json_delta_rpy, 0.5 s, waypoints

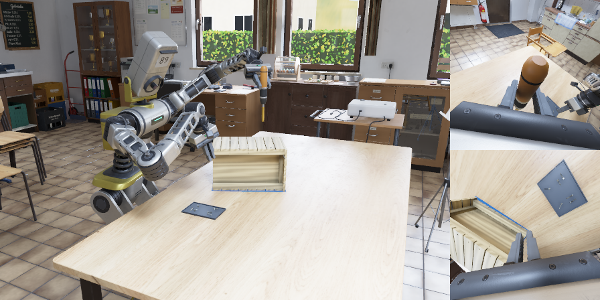R 379 -90 195, 18 29 -94, -54 -77 -34, 9. L 556 83 460, 44 -74 -51, -86 -51 -1, 30. Base. Camera 846 -1460 662, -27 92 -29, 96 28 0

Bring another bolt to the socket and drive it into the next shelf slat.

{"right": {"position": {"x": -34.9, "y": -28.9, "z": -98.8}, "rotation": {"roll": -12.0, "pitch": 9.7, "yaw": -21.3}, "grip": 0.09}, "left": {"position": {"x": -1.1, "y": -0.4, "z": 4.3}, "rotation": {"roll": -0.1, "pitch": 0.0, "yaw": 0.0}, "grip": 0.00}, "base": {"forward": -0.1, "left": 0.1, "turn_left": 0.0}}
